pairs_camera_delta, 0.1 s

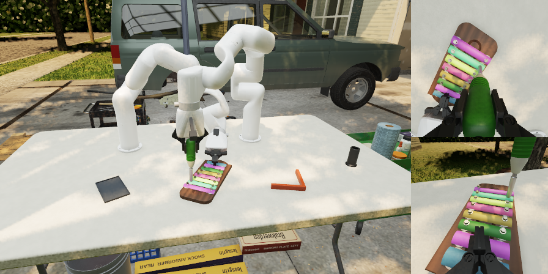R 43 101 1129, -11 69 -72, -99 -5 11, 0. L -56 34 955, 1 92 40, -99 7 -15, 35. Camera 1360, 0 -91 -41

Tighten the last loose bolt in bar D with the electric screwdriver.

R: position x=+0 y=+5 z=+3 rotation rx=+0.8 ry=-0.3 rz=+0.0 | L: position x=+2 y=+7 z=+5 rotation rx=+0.4 ry=+0.1 rz=-0.4 grip=-35
